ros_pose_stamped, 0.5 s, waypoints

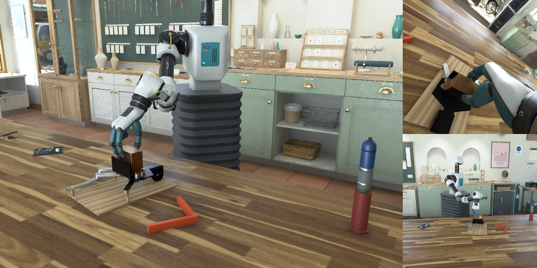R 633 -406 125, 3 2 -100, 50 -87 0, 35, tips 15 21 124, 24 71 125, 7 72 125, -10 42 56, -22 42 51. Base. Camera 1710 -420 474, -94 22 -27, 22 97 0
pose: {position: {x: 0.6327, y: -0.4055, z: 0.1251}, orientation: {x: -0.966, y: -0.257, z: -0.017, w: 0.004}}
gripper: {position: 0.0353}
thumb: {thumb_x: 0.0149, thumb_y: 0.0210, thumb_z: 0.1245}
index: {index_x: 0.0241, index_y: 0.0711, index_z: 0.1254}
middle: {middle_x: 0.0066, middle_y: 0.0717, middle_z: 0.1254}
ring: {ring_x: -0.0104, ring_y: 0.0424, ring_z: 0.0561}
little: {little_x: -0.0218, little_y: 0.0417, little_z: 0.0511}
base: {forward: 0.0000, left: 0.0000, turn_left: 0.000}

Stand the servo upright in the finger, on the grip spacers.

pose: {position: {x: 0.6318, y: -0.4051, z: 0.1207}, orientation: {x: -0.966, y: -0.257, z: -0.018, w: 0.004}}
gripper: {position: 0.0052}
thumb: {thumb_x: 0.0171, thumb_y: 0.0341, thumb_z: 0.1215}
index: {index_x: 0.0237, index_y: 0.0641, index_z: 0.1239}
middle: {middle_x: 0.0059, middle_y: 0.0657, middle_z: 0.1234}
ring: {ring_x: -0.0106, ring_y: 0.0426, ring_z: 0.0558}
little: {little_x: -0.0214, little_y: 0.0417, little_z: 0.0510}
base: {forward: 0.0001, left: 0.0000, turn_left: 0.000}
